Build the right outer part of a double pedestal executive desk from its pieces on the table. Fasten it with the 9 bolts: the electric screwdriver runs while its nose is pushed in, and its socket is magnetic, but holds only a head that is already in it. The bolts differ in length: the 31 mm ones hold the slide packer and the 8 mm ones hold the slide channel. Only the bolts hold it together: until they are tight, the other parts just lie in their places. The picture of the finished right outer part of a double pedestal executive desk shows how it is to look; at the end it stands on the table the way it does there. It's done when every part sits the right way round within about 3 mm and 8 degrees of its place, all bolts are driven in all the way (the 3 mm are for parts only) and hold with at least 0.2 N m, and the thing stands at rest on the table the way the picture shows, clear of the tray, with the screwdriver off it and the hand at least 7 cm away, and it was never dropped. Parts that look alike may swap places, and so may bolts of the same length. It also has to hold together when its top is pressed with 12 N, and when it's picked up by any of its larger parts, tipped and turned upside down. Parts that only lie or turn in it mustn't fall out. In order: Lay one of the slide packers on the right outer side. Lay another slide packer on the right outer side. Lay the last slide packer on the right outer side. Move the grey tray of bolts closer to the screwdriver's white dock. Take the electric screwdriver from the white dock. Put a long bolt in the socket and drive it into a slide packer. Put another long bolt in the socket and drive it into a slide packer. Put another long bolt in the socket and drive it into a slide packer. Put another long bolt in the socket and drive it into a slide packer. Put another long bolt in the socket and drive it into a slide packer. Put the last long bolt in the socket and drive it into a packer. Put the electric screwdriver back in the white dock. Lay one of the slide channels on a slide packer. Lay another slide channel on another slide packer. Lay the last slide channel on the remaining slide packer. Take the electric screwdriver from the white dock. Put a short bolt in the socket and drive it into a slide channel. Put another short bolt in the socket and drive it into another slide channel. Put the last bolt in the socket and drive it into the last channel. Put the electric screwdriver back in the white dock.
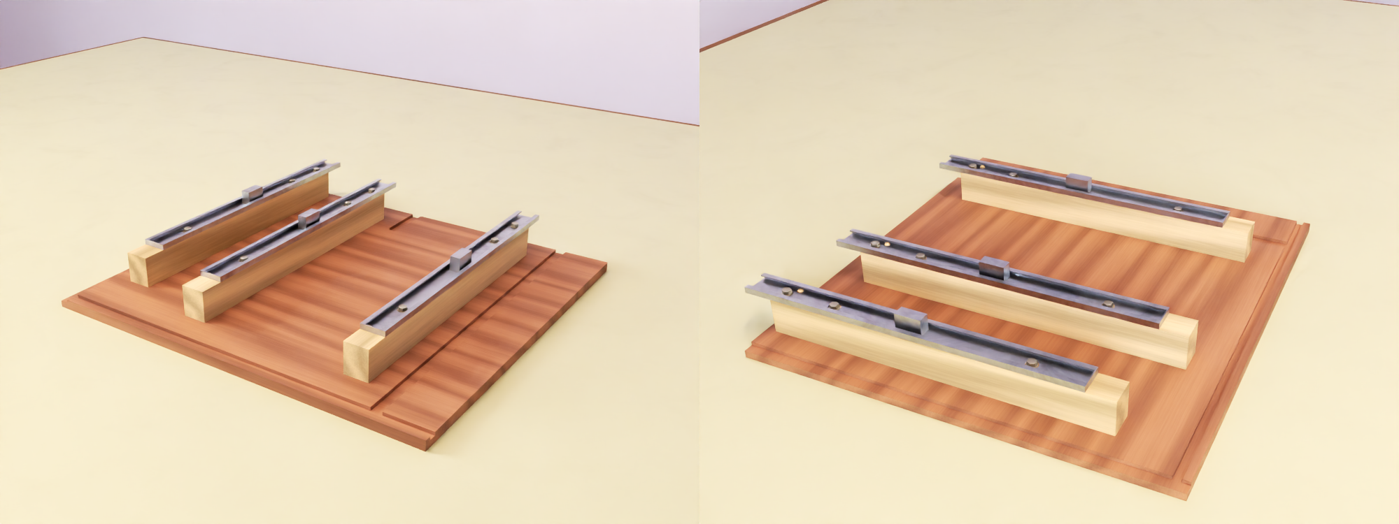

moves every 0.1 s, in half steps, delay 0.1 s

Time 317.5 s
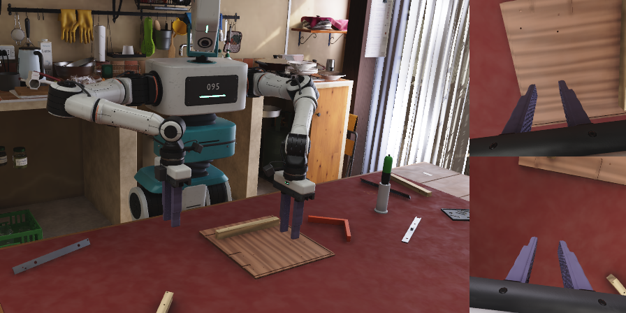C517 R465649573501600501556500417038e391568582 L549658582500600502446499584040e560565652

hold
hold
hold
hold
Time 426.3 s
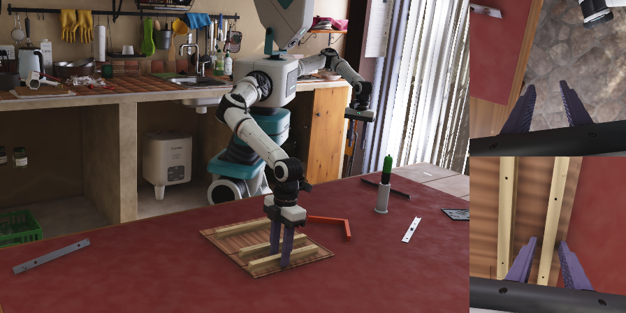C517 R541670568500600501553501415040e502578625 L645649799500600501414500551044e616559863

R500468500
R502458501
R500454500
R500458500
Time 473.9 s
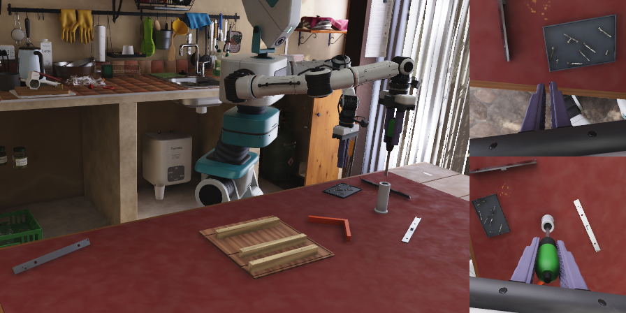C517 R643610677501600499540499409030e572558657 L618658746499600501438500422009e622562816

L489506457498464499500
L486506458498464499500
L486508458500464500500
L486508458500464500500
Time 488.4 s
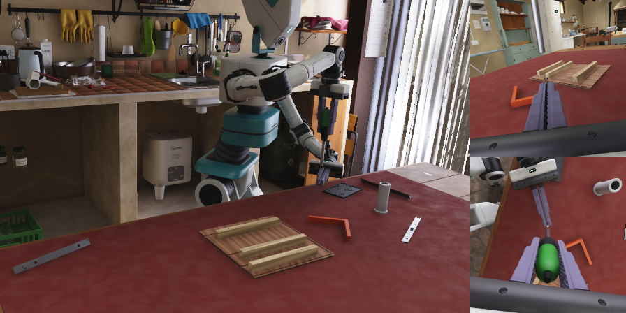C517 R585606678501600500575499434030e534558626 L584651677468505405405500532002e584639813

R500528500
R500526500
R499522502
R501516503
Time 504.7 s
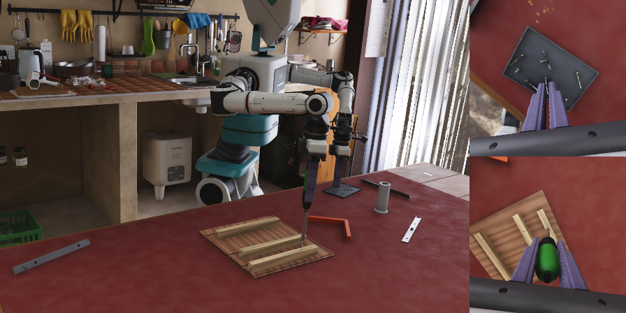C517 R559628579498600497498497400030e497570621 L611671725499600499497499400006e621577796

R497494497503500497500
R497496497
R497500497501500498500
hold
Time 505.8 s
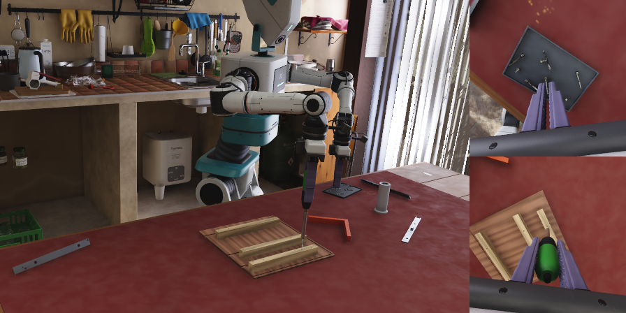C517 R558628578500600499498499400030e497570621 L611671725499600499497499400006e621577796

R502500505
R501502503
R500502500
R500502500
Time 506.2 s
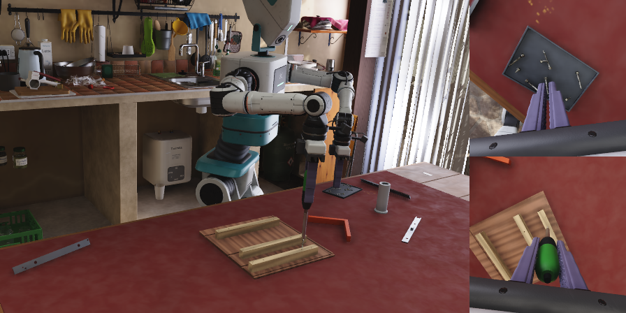C517 R558628579500600499498499400030e497570621 L611671725499600499497499400006e621577796

hold
R501500503
R500502500
R498502499
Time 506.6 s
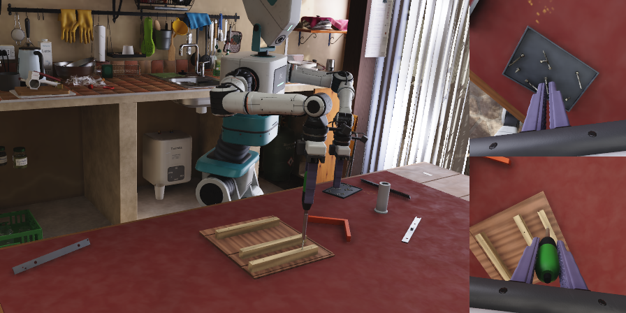C517 R559629579500600499498499400030e497570621 L611671725499600499497499400006e621577796

hold
R499502502
hold
R498502499499500502500
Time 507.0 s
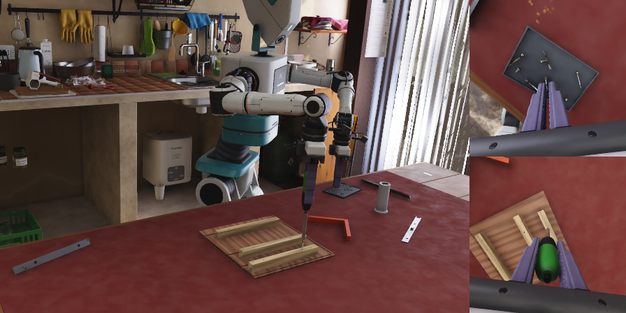C517 R558629579500600499498499400030e497570621 L611671726499600499497499400006e621577796

hold
hold
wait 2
R500500500
R500496500
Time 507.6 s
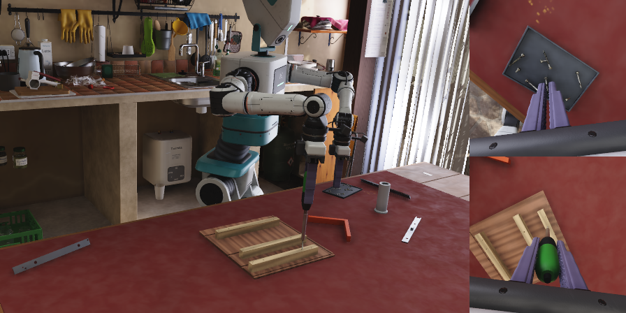C517 R558629579500600499498499400030e497570621 L611671726499600499497499400006e621577796

R500494500
R502494501
hold
R502500501
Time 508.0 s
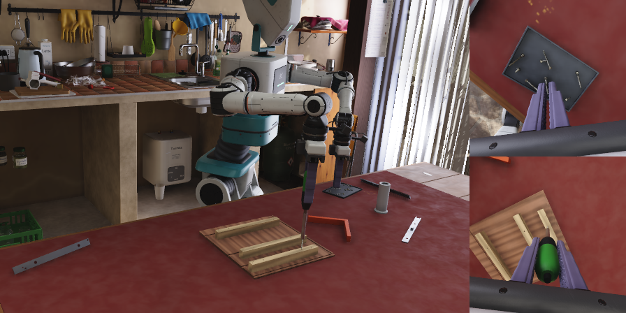C517 R558629579499600499498499400030e497570621 L611671725499600499497499400006e621577796

R500502500
hold
R500500500
R500502500
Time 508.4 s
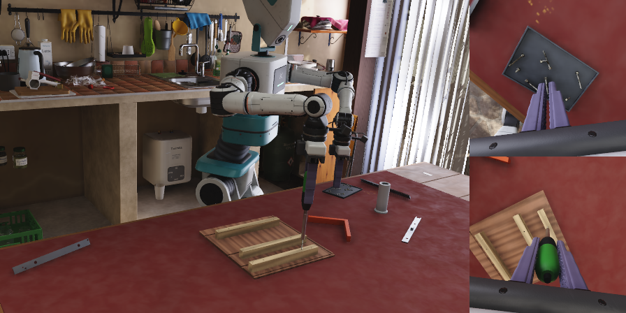C517 R558629579500600499498499400030e497570621 L611671725499600499497499400006e621577796

hold
hold
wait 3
R500500500
R501504498
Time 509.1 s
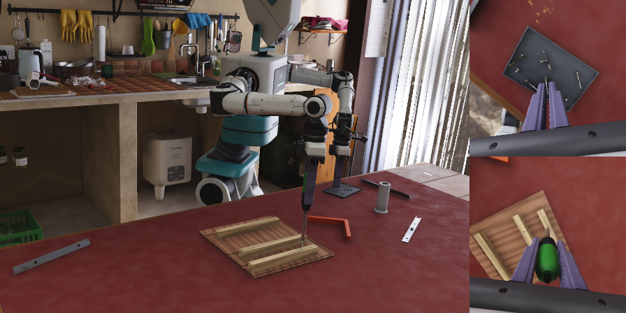C517 R558630579500600499498499400030e497570621 L611671725499600499497499400006e621577796

R503508499
R502508501
R499508502
R499510502
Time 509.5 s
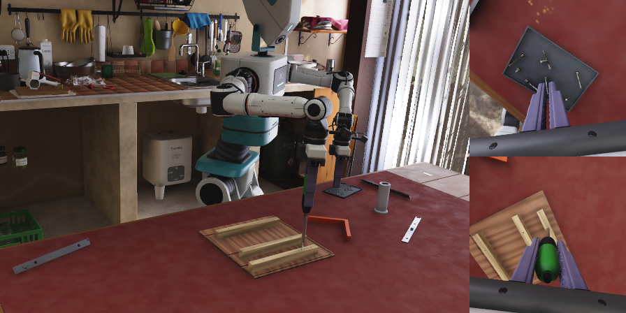C517 R559632579499600499498499400030e497570621 L611671725499600499497499400006e621577796

R500510500
R500508500
R500504500
R500504500
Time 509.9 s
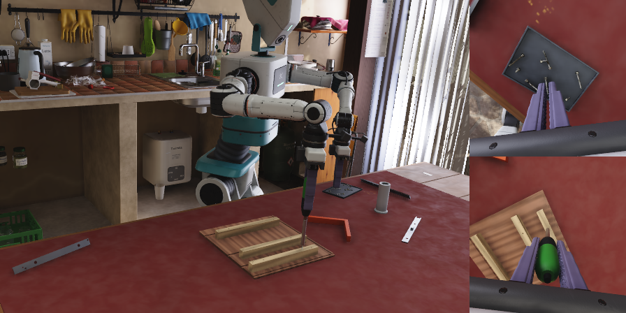C517 R559634579499600499498499400030e497571621 L611671725499600499497499400006e621577796

R500504500
R500504500
R500504500
hold
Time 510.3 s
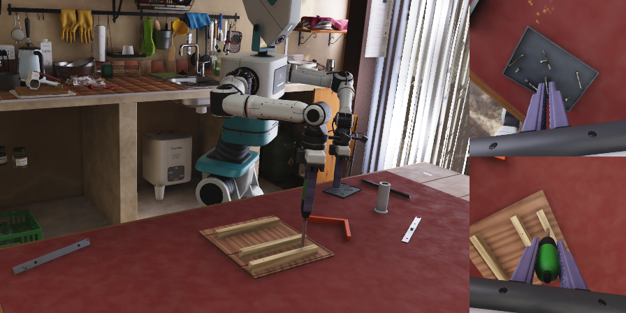C517 R559635578500600499498499400030e497571621 L611671725499600499497499400006e621577796

R500500500
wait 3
R498502499
hold
R500504500
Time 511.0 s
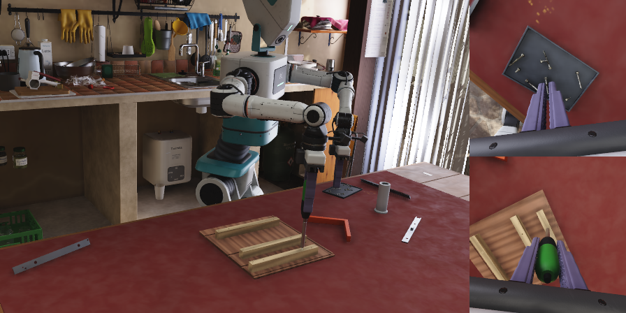C517 R558635578500600499498499400030e497571621 L611671726499600499497499400006e621577796

R500508500499500502500
R500510500
R498510499
R498510499
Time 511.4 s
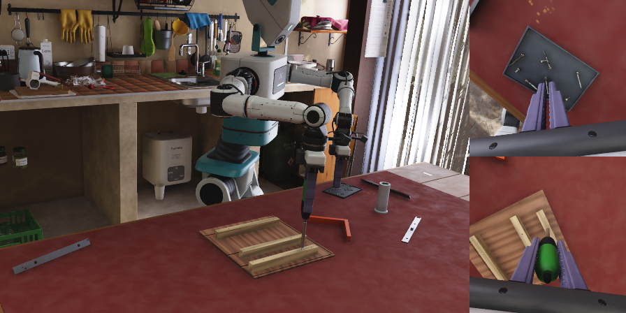C517 R559636579499600499498499400030e497571621 L611671726499600499497499400006e621577796

hold
hold
R498510499
hold
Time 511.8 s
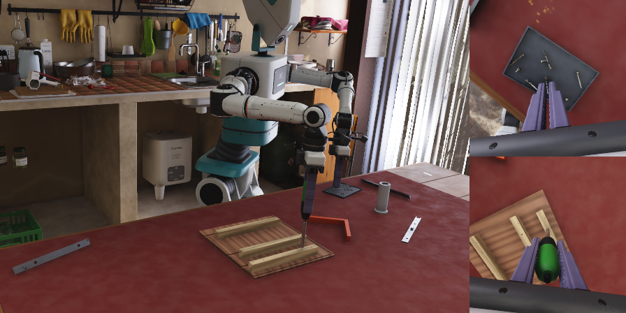C517 R559636579499600499498499400030e497571621 L611671726499600499497499400006e621577796

hold
hold
hold
Re500510500
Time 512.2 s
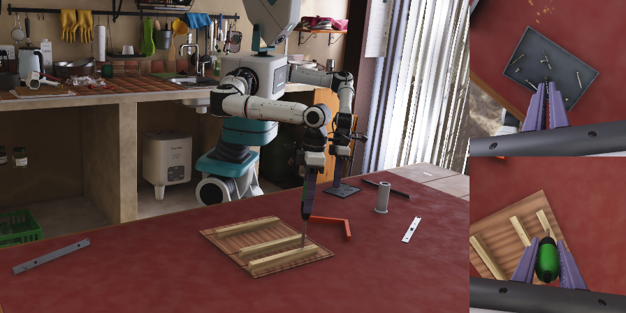C517 R559636579499600499498498400030e497571621 L611671726499600499497499400006e621577796

hold
R499510497
hold
hold
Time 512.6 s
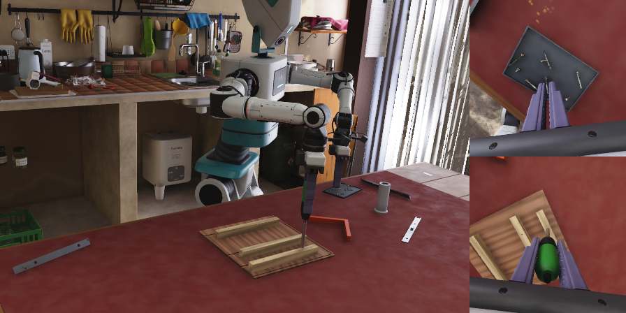C517 R559636579499600499498499400030e497572621 L611671726499600499497499400006e621577796

hold
R498510499
R498512499
hold
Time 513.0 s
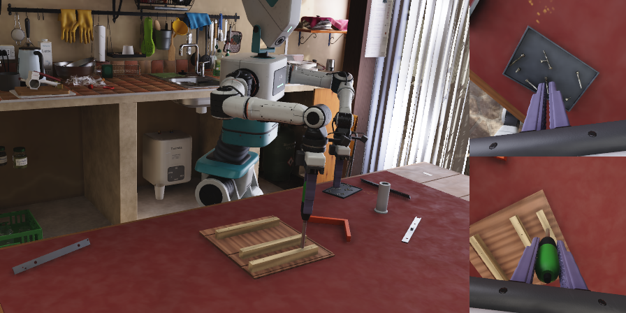C517 R559637579499600499498499400030e497572621 L611671726499600499497499400006e621577796

hold
hold
R498512499
hold
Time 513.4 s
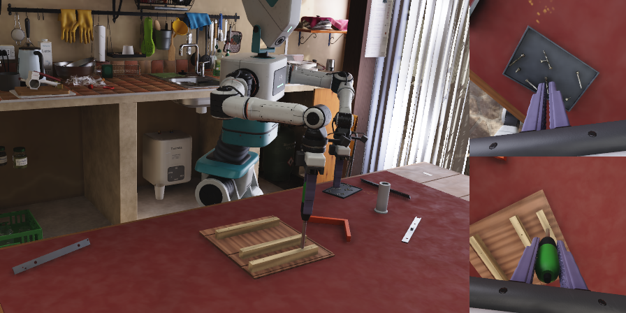C517 R559637579499600499498499400030e497572621 L611671726499600499497499400006e621577796

hold
hold
hold
R498512499
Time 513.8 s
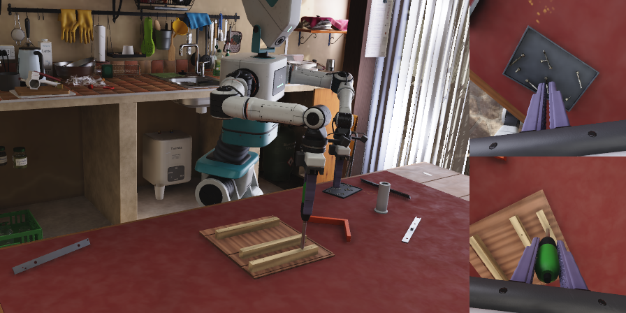C517 R559637579499600498498498400030e497572621 L611671726499600499497499400006e621577796

hold
hold
hold
hold
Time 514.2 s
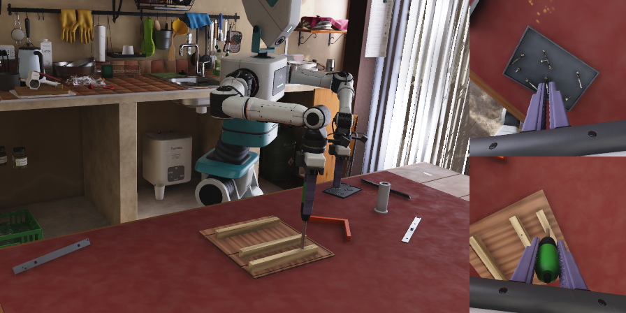C517 R558637579499600498498498400030e497572621 L611671726499600499497499400006e621577796

R499512497
hold
hold
R498512499
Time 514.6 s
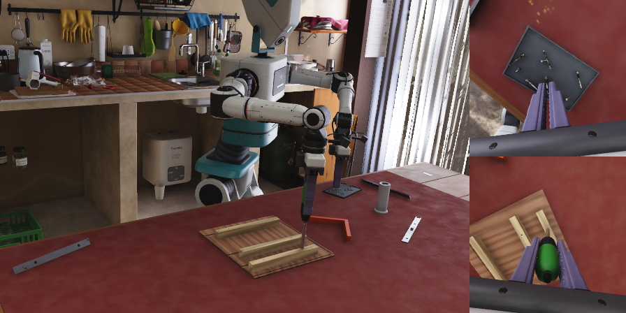C517 R559637579499600499498499400030e497572621 L611671726499600499497499400006e621577796

hold
hold
hold
R498512499 L500504500
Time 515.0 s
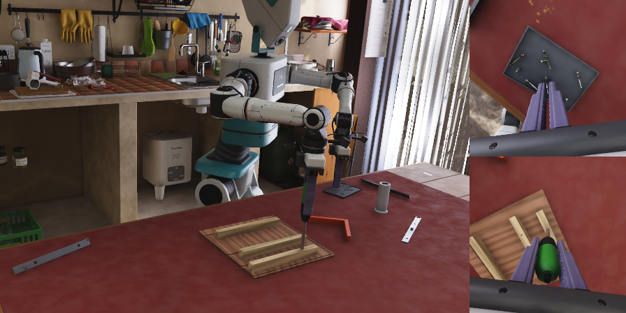C517 R559637579499600499498499400030e497572621 L611671726499600499497499400006e621577796

L500508500
L500510500
L500510500
L500510500
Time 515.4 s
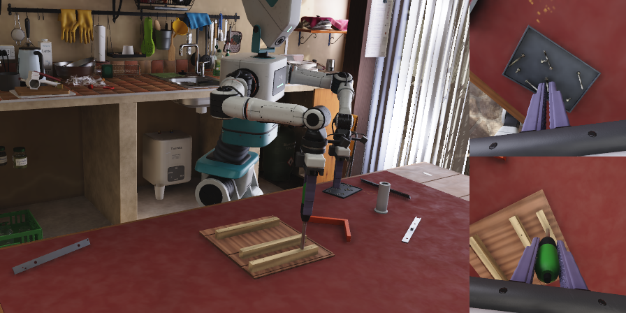C517 R558638579499600498498498400030e497572621 L611673726500600499497499400006e621578796

R498512499 L500508500
L500506500
L501504498
L501504498500500500497
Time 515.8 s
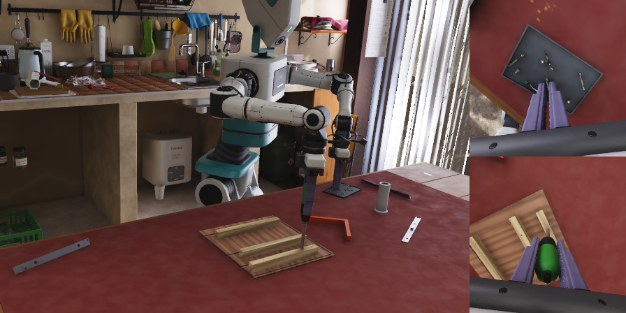C517 R558638579499600498498498400030e497572621 L611674726500600499497499400007e621579796

R498512499
hold
L501504498500500500507
hold
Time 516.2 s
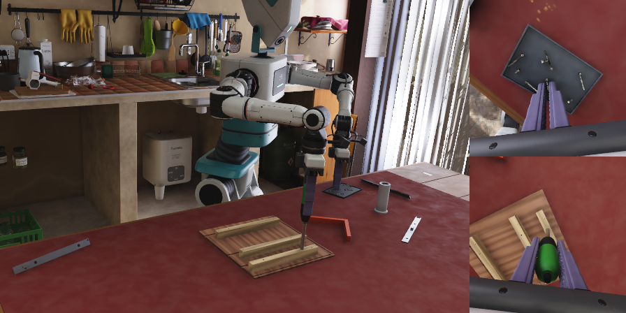C517 R558638579500600498499498400030e497572621 L611674726500600499497499400003e620579796

L501504498500500500497
hold
hold
L501504498499500502507
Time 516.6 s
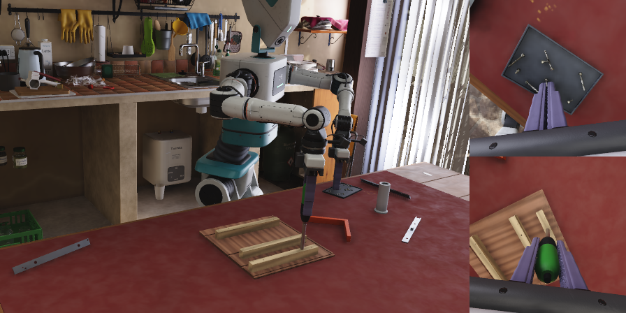C517 R558638579500600498498498400030e497572621 L611674726500600500497500400003e620579796

hold
hold
hold
hold
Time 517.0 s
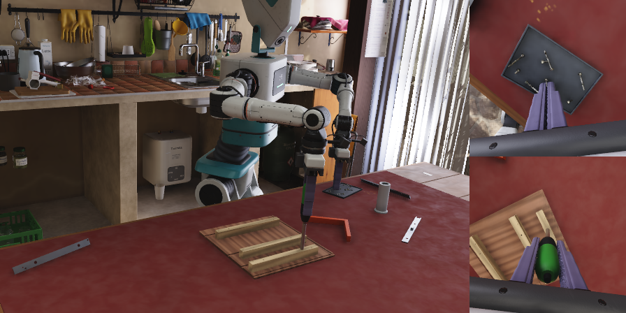C517 R558638579500600498498498400030e497572621 L611674726499600499497499400002e621579796

hold
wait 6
R499510502496500500500
R499506517482500501500
R498502530469500501500
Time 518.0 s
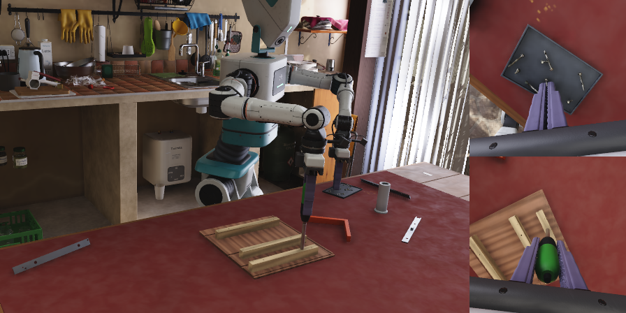C517 R558638580499600492498492400030e493572621 L611674726499600499497499400002e621579796

R498506534463500499500
R496512533463502499500
R498514534465502500500
R498506530470500499500
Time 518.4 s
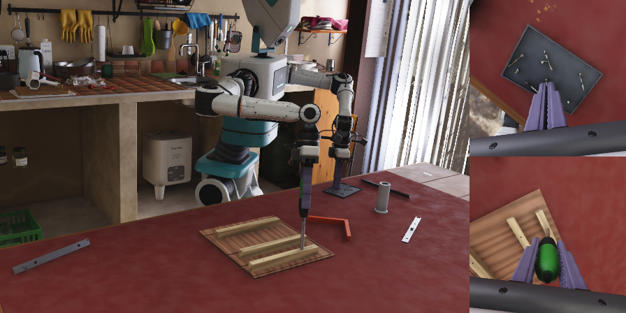C517 R558639589500593464498464407030e484572623 L611674726499600499497499400002e621579796

R497476516485500500500
R498452504
R502464501
hold
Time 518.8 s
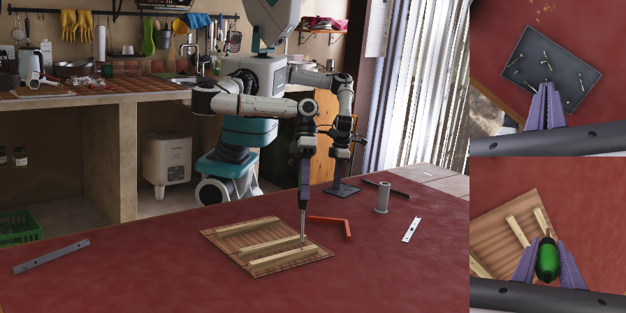C517 R558633591501591458497458409030e483571624 L611674726499600499497499400002e621579796

hold
hold
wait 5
L499502502
R510498507500498500500 L499484502
